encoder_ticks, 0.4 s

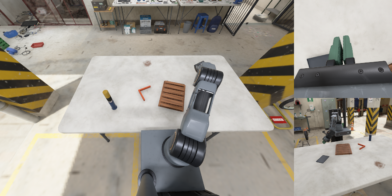R joints 26 62 61 -43 72 -47, 522 -354 146, -40 -53 -75, -68 72 -14, 6. Torso joints 518. Base. Camera 11 164 773, 55 -2 -83, -3 -100 0
2338,2749,2748,1564,2871,1519,6,518,0,0,2048

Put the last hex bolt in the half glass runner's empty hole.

2333,2621,2970,1627,2741,1735,0,518,0,0,2048
